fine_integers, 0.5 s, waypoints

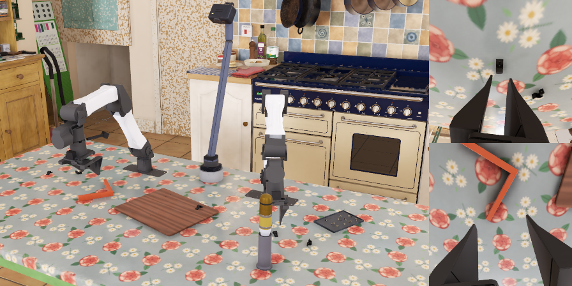R 398 -294 880, -9 -1 -100, -2 100 -1, 75. L 316 425 802, 24 18 -95, -46 89 5, 25. Camera 1764 1012 1600, -83 -47 -32, -49 87 -1
39829,-29418,88003,345,-30556,103,7500,31566,42464,80203,-6700,27725,1703,2486

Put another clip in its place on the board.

39831,-29406,88003,363,-30559,102,7500,31925,42469,79412,-8618,26563,1300,2486
